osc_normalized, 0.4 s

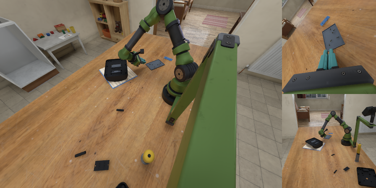R 322 -150 72, -28 -75 -60, -75 56 -36, 6. Camera 16 436 537, 29 -51 -81, -87 -49 0

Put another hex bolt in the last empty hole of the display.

[0.171, 0.168, 0.065, 0.050, -0.347, -0.264, 1.00]
